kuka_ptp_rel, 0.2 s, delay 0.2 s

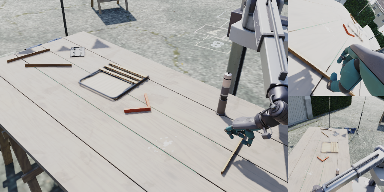R joints -32 77 276 -35 -96 115, 699 271 67, -4 -5 -100, 14 -99 4, 14, tips 17 24 104, 17 71 105, 7 36 86, -9 31 78, -18 32 70. Torso joints 691. Base. Camera 1575 566 853, -61 -56 -56, -68 73 1

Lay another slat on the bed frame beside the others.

PTP_REL {A1 -0.02, A2 -1.72, A3 1.8, A4 0.26, A5 1.52, A6 0.36}
GRIP(13.9)
